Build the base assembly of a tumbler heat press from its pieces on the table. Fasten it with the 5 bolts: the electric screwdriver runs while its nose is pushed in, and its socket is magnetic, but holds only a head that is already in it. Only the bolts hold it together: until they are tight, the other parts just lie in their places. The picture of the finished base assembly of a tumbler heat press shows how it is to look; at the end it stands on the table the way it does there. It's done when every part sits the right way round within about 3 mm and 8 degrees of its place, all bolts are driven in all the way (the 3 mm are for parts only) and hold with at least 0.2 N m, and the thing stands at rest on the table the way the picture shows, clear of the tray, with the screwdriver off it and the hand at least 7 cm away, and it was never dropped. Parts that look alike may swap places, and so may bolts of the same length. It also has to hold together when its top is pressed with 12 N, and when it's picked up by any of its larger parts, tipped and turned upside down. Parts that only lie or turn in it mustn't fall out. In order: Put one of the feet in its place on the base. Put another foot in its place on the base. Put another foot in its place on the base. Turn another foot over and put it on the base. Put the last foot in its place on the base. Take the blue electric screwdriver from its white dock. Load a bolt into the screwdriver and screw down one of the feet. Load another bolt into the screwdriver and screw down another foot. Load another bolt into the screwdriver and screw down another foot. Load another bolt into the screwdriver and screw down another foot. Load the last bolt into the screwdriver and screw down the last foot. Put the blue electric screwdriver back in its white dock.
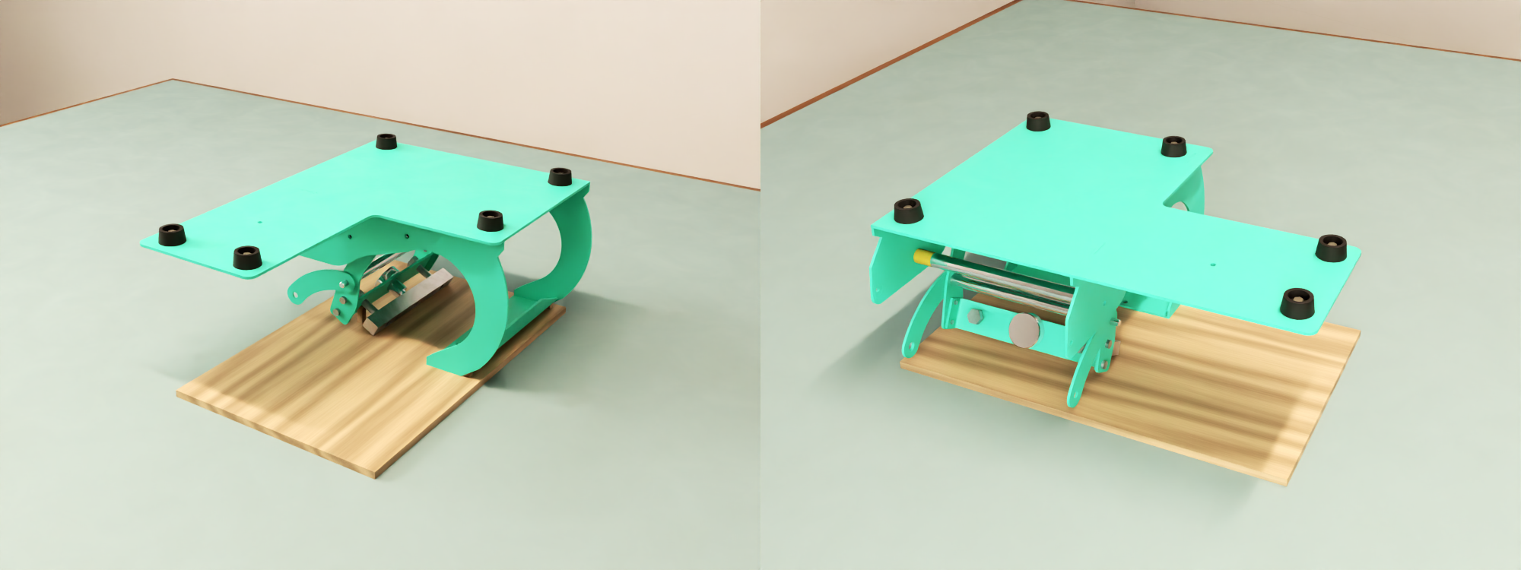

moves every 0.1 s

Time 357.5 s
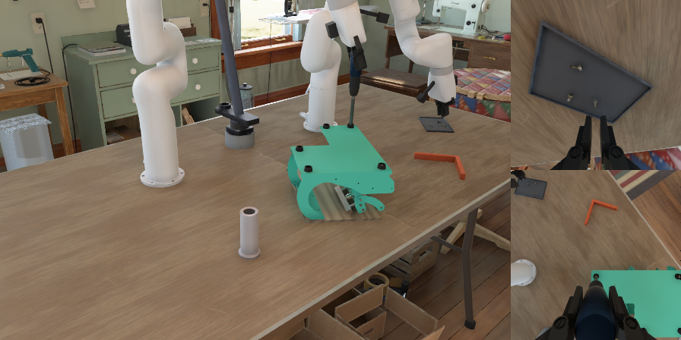C526 R569578574534594503509500400034e443516558 L674645672524597510461500592011e585520654

hold
hold
hold
hold
hold
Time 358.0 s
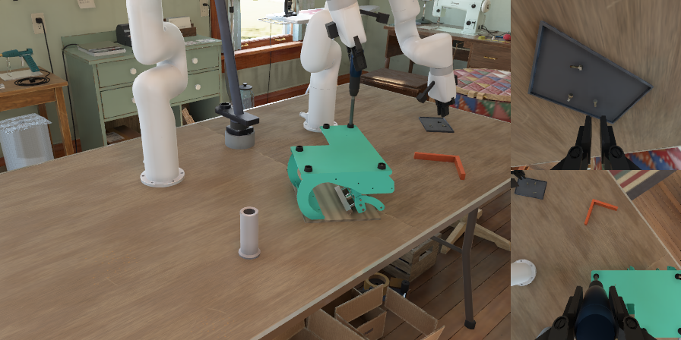C526 R569578574534594503509500400034e443516558 L674645672524597510461500592011e585520654

R500508499
hold
hold
R499508499
hold
